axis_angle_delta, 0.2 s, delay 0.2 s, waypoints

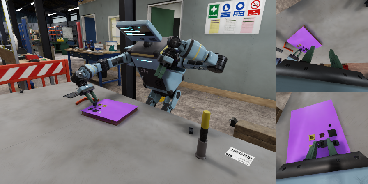R 649 -33 85, -20 67 -72, 96 28 -1, 32. L 422 359 293, 36 -22 -91, 52 86 0, 49. Base. Camera 1199 979 523, -66 -68 -32, -72 70 0

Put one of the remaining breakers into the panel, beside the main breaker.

right position: 0.0 0.1 -0.2; rotation: -0.91 -0.42 -0.06 0.1; gripper: 0.0
left position: 0.0 0.0 0.0; rotation: 0.32 -0.65 -0.69 0.5
base: 0.0 0.0 0.0
